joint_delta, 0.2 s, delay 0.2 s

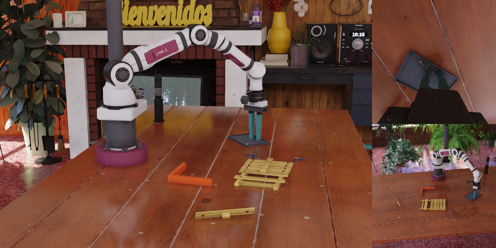R joints -37 62 64 -17 62 -40, 419 312 16, 0 0 -100, 86 -50 0, 18. Camera 556 -1611 514, -20 95 -23, 98 20 -1

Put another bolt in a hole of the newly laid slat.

R500502497500501500494
